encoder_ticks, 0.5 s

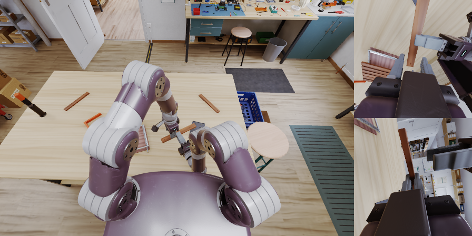R joints -27 65 74 56 -3 -106 -91, 418 4 928, 87 50 0, 0 0 100, 11. L joints -23 37 24 100 0 19 -38, 405 46 985, -1 1 -100, -87 -49 1, 45. Torso joints 855. Base. Camera 13 2 1719, 55 1 -83, 2 -100 0
1744,2792,2895,2682,2009,846,1013,11,1792,2469,2318,3189,2047,2264,1620,45,855,0,0,2048

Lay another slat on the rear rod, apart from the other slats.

1744,2792,2895,2682,2009,845,1013,0,1799,2535,2341,3150,2079,2204,1583,45,855,0,0,2048
